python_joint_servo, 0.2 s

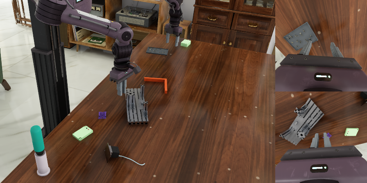R joints 93 51 -115 98 -67 -1 -29, 472 -267 157, 1 0 -100, -25 -97 0, 16. L joints 84 56 -121 57 -58 16 -16, 500 520 95, -1 0 -100, 92 -38 -1, 65. Torso joints 808. Base. Camera 903 -1281 873, -28 79 -54, 93 36 4
right.servo_j([1.626, 0.897, -2.004, 1.717, -1.169, -0.025, -0.509])
right.gripper.move(0.016)
left.servo_j([1.472, 0.976, -2.114, 0.989, -1.009, 0.278, -0.284])
left.gripper.move(0.065)
torso.move(0.808)
base.move(0.000, 0.000, 0.000)

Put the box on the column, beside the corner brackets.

right.servo_j([1.673, 0.986, -2.030, 1.774, -1.183, -0.020, -0.730])
left.servo_j([1.396, 0.944, -2.089, 0.830, -0.994, 0.336, -0.203])
